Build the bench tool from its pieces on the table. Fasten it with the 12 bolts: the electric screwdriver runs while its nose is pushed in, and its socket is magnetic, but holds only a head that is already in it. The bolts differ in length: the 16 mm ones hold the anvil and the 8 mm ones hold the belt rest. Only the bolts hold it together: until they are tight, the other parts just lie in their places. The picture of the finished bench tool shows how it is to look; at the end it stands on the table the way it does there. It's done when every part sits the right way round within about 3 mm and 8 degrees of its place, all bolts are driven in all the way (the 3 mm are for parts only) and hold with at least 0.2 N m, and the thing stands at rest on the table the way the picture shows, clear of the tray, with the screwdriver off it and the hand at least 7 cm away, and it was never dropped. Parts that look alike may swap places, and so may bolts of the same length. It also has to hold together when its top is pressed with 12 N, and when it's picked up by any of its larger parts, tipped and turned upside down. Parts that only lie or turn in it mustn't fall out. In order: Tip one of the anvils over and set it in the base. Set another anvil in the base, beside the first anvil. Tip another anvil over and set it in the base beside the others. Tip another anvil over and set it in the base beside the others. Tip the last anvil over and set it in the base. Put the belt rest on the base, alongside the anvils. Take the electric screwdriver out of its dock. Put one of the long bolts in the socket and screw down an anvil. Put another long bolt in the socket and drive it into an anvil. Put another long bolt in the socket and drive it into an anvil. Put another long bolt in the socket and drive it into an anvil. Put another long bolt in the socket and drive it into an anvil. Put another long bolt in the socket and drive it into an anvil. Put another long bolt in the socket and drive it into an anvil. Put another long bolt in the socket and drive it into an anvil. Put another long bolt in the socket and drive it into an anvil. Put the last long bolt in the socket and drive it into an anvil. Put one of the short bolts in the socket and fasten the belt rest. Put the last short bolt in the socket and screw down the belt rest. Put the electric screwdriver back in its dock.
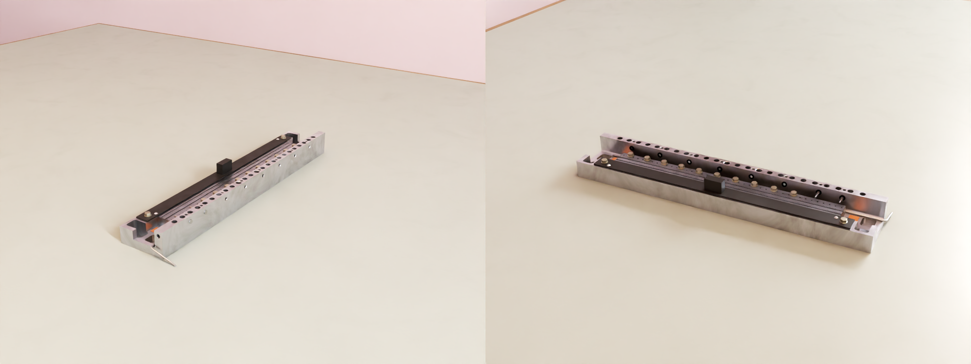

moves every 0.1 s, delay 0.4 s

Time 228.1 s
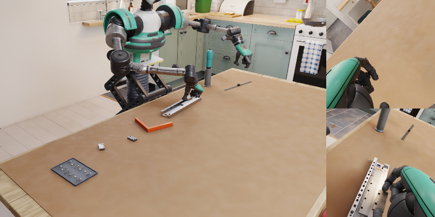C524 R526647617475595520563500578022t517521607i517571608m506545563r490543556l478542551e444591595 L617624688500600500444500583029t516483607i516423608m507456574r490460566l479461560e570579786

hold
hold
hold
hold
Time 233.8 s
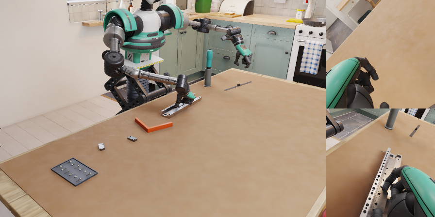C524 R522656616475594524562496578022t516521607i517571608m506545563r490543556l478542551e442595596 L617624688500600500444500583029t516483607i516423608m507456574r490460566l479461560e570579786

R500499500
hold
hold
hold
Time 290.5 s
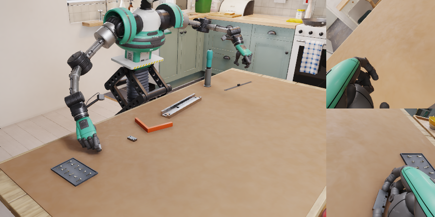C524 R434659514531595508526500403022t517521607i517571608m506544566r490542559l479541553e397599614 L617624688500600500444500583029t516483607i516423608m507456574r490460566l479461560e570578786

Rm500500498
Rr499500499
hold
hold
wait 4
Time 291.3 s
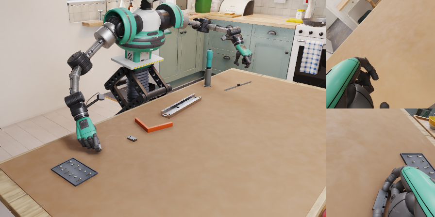C524 R434659514531595508526500403022t517521607i517571608m506545563r489543556l478542551e397599614 L617624688500600500444500583029t516483607i516423608m507456574r490460566l479461560e570578786

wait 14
Ri502490497
hold
hold
hold
hold
hold
hold
hold
hold
hold
hold
hold
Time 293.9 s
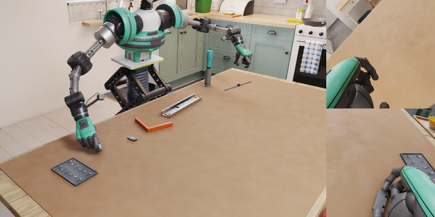C524 R434659514531595508525500403022t517521607i517571608m506545563r489543556l478542551e397599614 L617624688500600500444500583029t516483607i516423608m507456574r490460566l479461560e570578786

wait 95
Rt500510497
hold
hold
hold
hold
hold
hold
hold
hold
hold
hold
hold
hold
hold
hold
hold
hold
hold
hold
hold
hold
hold
R500496500
R501485500
R506478506500502500500
R518481521500506500500
R528489533500509500500
R532495537500510500500
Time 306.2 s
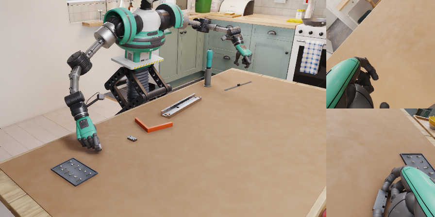C524 R434657514531595508525500403022t516521607i517571608m506545563r489543556l478542551e396598614 L617624688500600500444500583029t516483607i516423608m507456574r490460566l479461560e570578786

R533498536501511500500
R534500537501511499500
R535500538501511499500
R535499539501511500500
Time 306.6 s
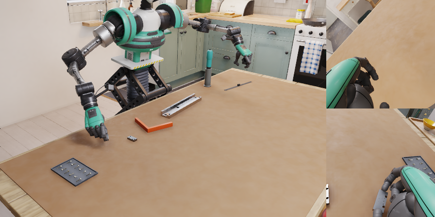C524 R445651526531595504514500401022t516521607i517571608m506545563r489543556l478542551e387597623 L617624688500600500444500583029t516483607i516423608m507456574r490460566l479461560e570578786

R535497539501511500500
R535497539500511500500
R535497539500511500500
R535497540501511500500
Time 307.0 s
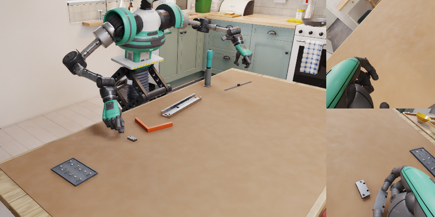C524 R459651542532595499497500400022t516521607i517571608m506545563r489543556l478542551e387605630 L617624688500600500444500583029t516483607i516423608m507456574r490460566l479461560e570578786

R535497540501510500500e520517501
R535497540501510500500
R535497539501511500500
R534498540501511500500e534521500
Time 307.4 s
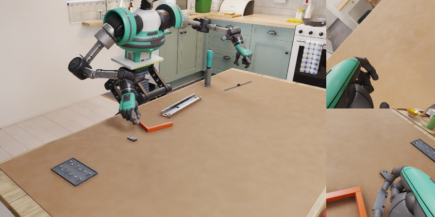C524 R476649561531595493478500403022t516521607i517571608m506545563r489543556l478542551e393613634 L617624688500600500444500583029t516483607i516423608m507456574r490460566l479461560e570578786

R534499540501511500500
R534499538501510500500
R535498536501510501500t501509497
R534498537501511501500e546514506
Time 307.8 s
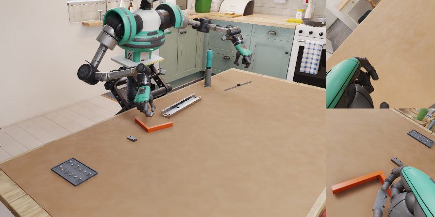C524 R489648576530595489464500407022t516521607i517571608m506545563r489543556l478542551e405622635 L617624688500600500444500583029t516483607i516423608m507456574r490460566l479461560e570578786

R534498538500511500500e547513514
R534498538500510500500e550514528
R530501534501509500500e545512538
R519507522501506500500
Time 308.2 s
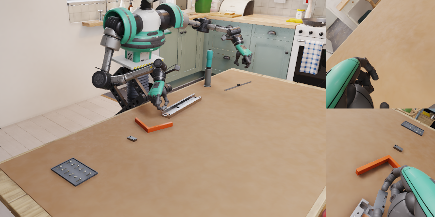C524 R504648593528595484448501414022t517521607i517571608m506545563r489543556l478542551e424630638 L617624688500600500444500583029t516483607i516423608m507456574r490460566l479461560e570578786

R509511510
hold
R500502500
hold
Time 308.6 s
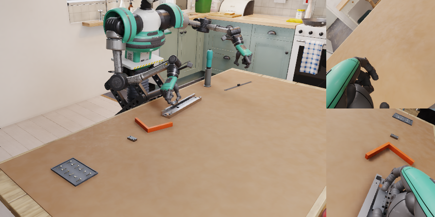C524 R516649607525595481437501422022t517521607i517571608m506545563r489543556l478542551e442634650 L617624688500600500444500583029t516483607i516423608m507456574r490460566l479461560e570578786

hold
hold
hold
hold
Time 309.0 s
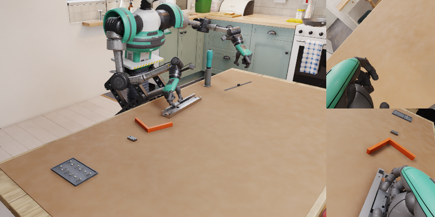C524 R517650607525595481438501422022t517521607i517571608m506545563r489543556l478542551e442634651 L617624688500600500444500583029t516483607i516423608m507456574r490460566l479461560e570578786

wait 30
R499500500499500499500
R499502500499500497500
R499503500499500495500
R498503499498500494500
R498504499498500494500
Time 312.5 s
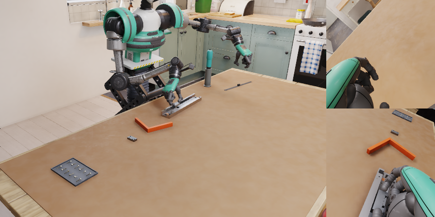C524 R517651607526594481438501422022t517521607i517571608m506545563r489543556l478542551e441634651 L617624688500600500444500583029t516483607i516423608m507456574r490460566l479461560e570578786

R498505499
R499504500
R500504500
R500504500
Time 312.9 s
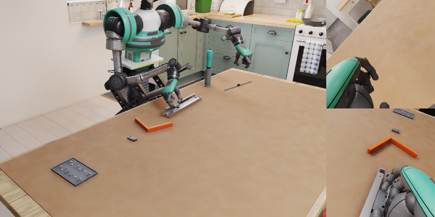C524 R516652606533592479438504422022t517521607i517571608m506545563r489543556l478542551e437635652 L617624688500600500444500583029t516483607i516423608m507456574r490460566l479461560e570578786

R500503500
R500503500
R501503500
R502503500
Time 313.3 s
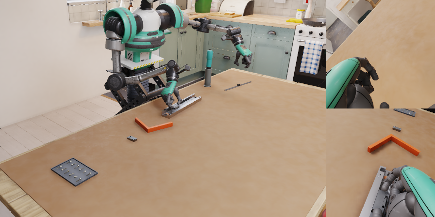C524 R516654606534592479438505422022t517521607i517571608m506545563r489543556l478542551e436635653 L617624688500600500444500583029t516483607i516423608m507456574r490460566l479461560e570578786

R501502500
R500503500
R500504500
R500500500
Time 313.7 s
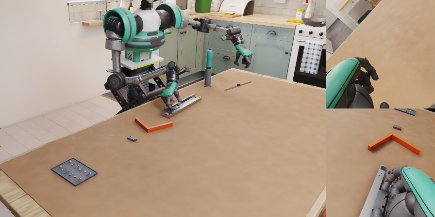C524 R516656606534592479438505422022t517521607i517571608m506545563r489543556l478542551e436635653 L617624688500600500444500583029t516483607i516423608m507456574r490460566l479461560e570578786

hold
hold
hold
hold
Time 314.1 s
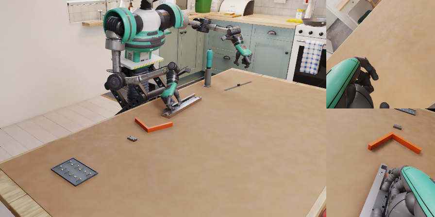C524 R516656606534592478438504422022t517521607i517571608m506545563r489543556l478542551e436635653 L617624688500600500444500583029t516483607i516423608m507456574r490460566l479461560e570578786

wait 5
Rt501506498i501494498
Rt500501500i500498500
Rt500499500i500501500
Rt500498500i500502500
Rt500497500i500503500
Rt500497500i500503500
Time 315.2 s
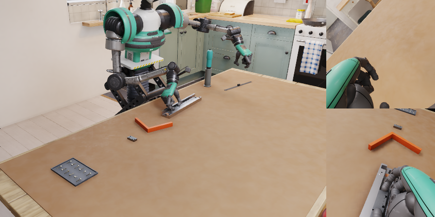C524 R517656606534592479438505422022t517521607i517571608m506545563r489543556l478542551e436635653 L617624688500600500444500583029t516483607i516423608m507456574r490460566l479461560e570578786

Rt499497500i499504500
hold
Rt500499500
hold
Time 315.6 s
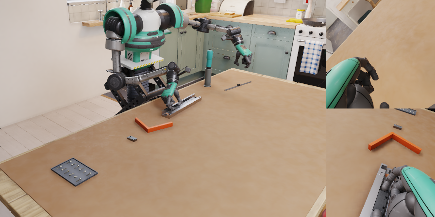C524 R517656606534592479438505422026t517518607i517574608m506545563r489543556l478542551e436635653 L617624688500600500444500583029t516483607i516423608m507456574r490460566l479461560e570578786

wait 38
R500498500t500502499i500499499m500499509r501498507l501498506
R500492500501500501500m500499510
R500489499502500504500t500505500i500496500m500500510r500498508l500498507
R500492500505500508500t500505500i500495500l500499504
R501496500507500512500t501507500i501492500m500500502e523499498
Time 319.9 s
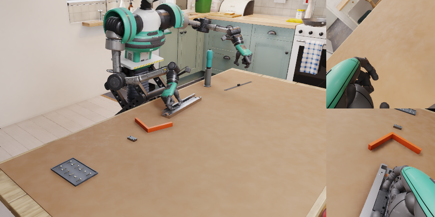C524 R517656606534592479438505422028t517517607i517576608m506544565r490542558l479541553e436635653 L617624688500600500444500583029t516483607i516423608m507456574r490460566l479461560e570578786

R501499499508500513500t501509500i501495500e529499513
R501500500508500513500i501493500e534498528
R500500500508500513500t500506500i501490500e534496531
R499501501507499512500t500499500i500495500e530494524
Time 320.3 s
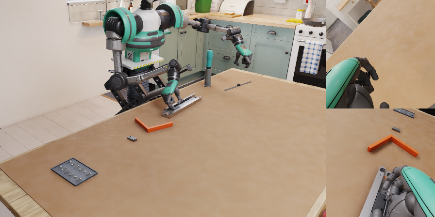C524 R516653607526595483438504422021t516522606i517572608m506544575r490540566l479539559e443635652 L617624688500600500444500583029t516483607i516423608m507456574r490460566l479461560e570578786

R499504501505500509500t500499500i500495500
R500505501502500505500t500501500i500496500e508497505
Rt500504500
Rt500505500
